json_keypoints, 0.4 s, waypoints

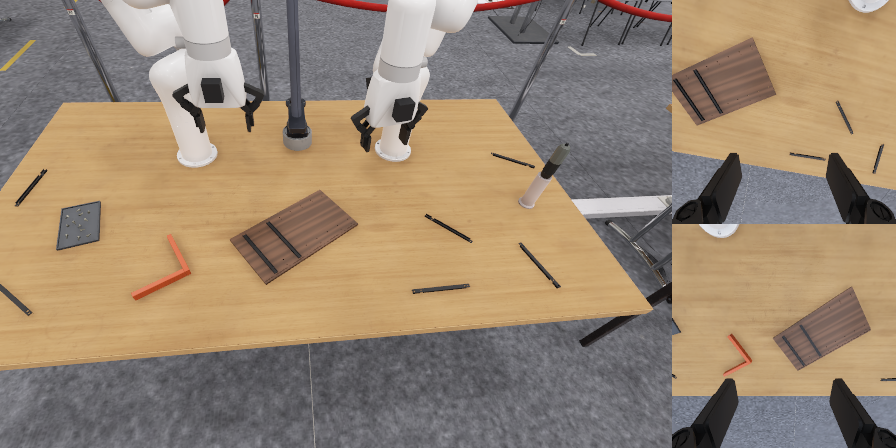R 359 -156 1079, 0 0 -100, 0 100 0, 89. L 400 183 1061, -1 1 -100, -23 97 1, 83. Camera 1005 -18 1514, -63 11 -77, 11 99 6
{"right": {"points": [359.4, -155.6, 1199.3, 359.3, -210.1, 1079.3, 359.3, -101.1, 1079.3]}, "left": {"points": [400.3, 182.2, 1181.1, 387.8, 233.2, 1061.4, 411.3, 132.4, 1060.8]}}

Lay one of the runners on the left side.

{"left": {"points": [474.6, 254.8, 1114.8, 460.2, 272.6, 994.8, 489.5, 237.3, 994.8]}}
